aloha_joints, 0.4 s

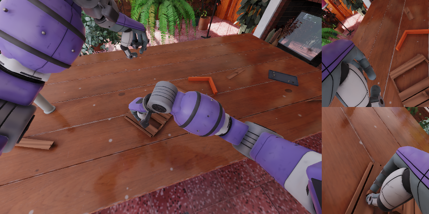R joints 65 29 -48 115 32 -76 22, 493 -27 34, 3 0 -100, 81 58 2, 0, tips 16 37 124, 16 56 125, 7 44 66, -10 42 58. L joints 104 10 -47 80 62 -84 1, 597 -67 257, 4 -5 -100, -58 81 -7, 4, tips 17 -33 106, 18 -61 108, 6 -43 74, -10 -40 66. Torso joints 363. Base. Head -17 50. Camera 179 -22 478, 62 -18 -77, -29 -96 0
[1.820, 0.168, -0.815, 1.404, 1.076, -1.462, 0.012, 0.04, 0.017, -0.033, 0.106, 0.018, -0.061, 0.108, 0.006, -0.043, 0.074, -0.010, -0.040, 0.066, 1.131, 0.503, -0.844, 2.001, 0.555, -1.334, 0.379, 0.00, 0.016, 0.037, 0.124, 0.016, 0.056, 0.125, 0.007, 0.044, 0.066, -0.010, 0.042, 0.058, 0.363, 0.000, 0.000, 0.000, -0.292, 0.873]

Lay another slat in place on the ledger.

[1.820, 0.168, -0.815, 1.403, 1.076, -1.462, 0.011, 0.04, 0.017, -0.033, 0.106, 0.017, -0.061, 0.107, 0.006, -0.043, 0.074, -0.010, -0.040, 0.066, 1.123, 0.503, -0.847, 1.994, 0.548, -1.322, 0.375, 0.00, 0.016, 0.038, 0.124, 0.016, 0.055, 0.125, 0.007, 0.044, 0.065, -0.010, 0.042, 0.059, 0.363, 0.000, 0.000, 0.000, -0.289, 0.873]
